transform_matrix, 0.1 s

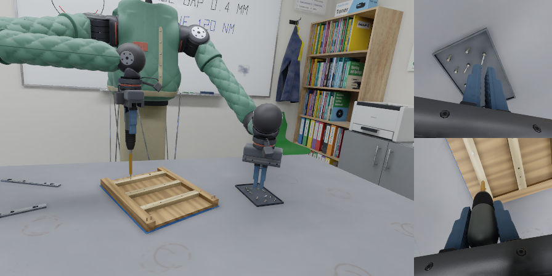R 644 -113 191, 0 0 -100, 97 26 0, 31. L 816 261 52, -3 2 -100, -60 -80 1, 7. Camera 1452 -152 362, -91 33 -23, 33 94 7
right matrix: -0.258 0.966 -0.002 0.644 0.966 0.258 0.004 -0.113 0.005 -0.001 -1.000 0.191; gripper: 0.031
left matrix: 0.799 -0.600 -0.035 0.816 -0.600 -0.800 0.018 0.261 -0.039 0.006 -0.999 0.052; gripper: 0.007

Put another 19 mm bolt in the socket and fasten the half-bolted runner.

right matrix: -0.258 0.966 -0.002 0.644 0.966 0.258 0.003 -0.113 0.003 -0.001 -1.000 0.189; gripper: 0.000
left matrix: 0.800 -0.600 -0.035 0.816 -0.599 -0.800 0.018 0.262 -0.039 0.007 -0.999 0.052; gripper: 0.009
